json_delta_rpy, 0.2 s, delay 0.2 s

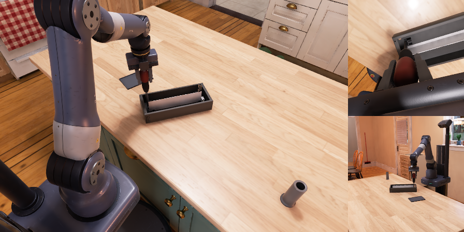R 492 114 162, 0 -2 -100, 74 -67 2, 34. Base. Camera -71 -369 748, 58 35 -74, 53 -85 0

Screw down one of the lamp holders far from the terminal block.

{"arm": {"position": {"x": 0.1, "y": -0.1, "z": -1.2}, "grip": 0.00}}
